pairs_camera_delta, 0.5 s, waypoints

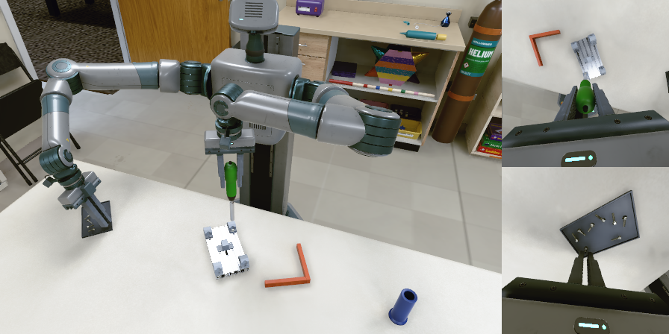R -486 182 1143, 32 78 53, 25 -61 75, 10. L -57 44 985, -1 78 63, -100 5 -8, 36. Base. Camera 889, 1 -78 -63

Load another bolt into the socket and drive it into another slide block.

R: position x=-1 y=+6 z=+7 rotation rx=+0.0 ry=+0.0 rz=+0.0 grip=+1 | L: position x=+0 y=-1 z=-1 rotation rx=+0.1 ry=-0.1 rz=+0.1 grip=-10 | base forward=+0 left=+0 turn_left=+0.0
